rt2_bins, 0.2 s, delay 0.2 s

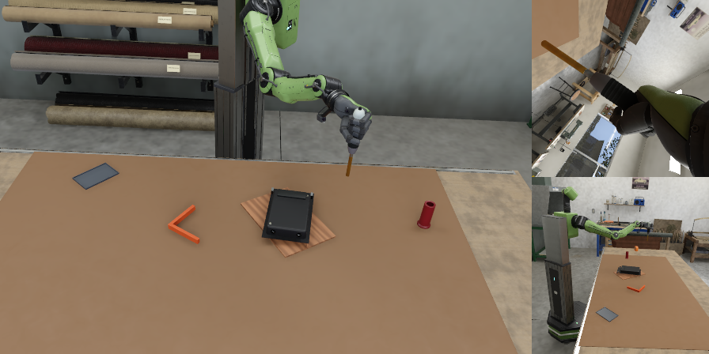R 697 -657 1278, 29 -95 -6, 95 29 -5, 0, tips 35 64 103, 20 38 68, 5 37 67, -9 34 61. Base. Camera 1076 -1696 1953, -41 68 -60, 84 55 4

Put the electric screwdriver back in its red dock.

0 129 129 128 128 128 130 255 128 128 128 128 128 128 129 128 128 128 128 128 128 128 153
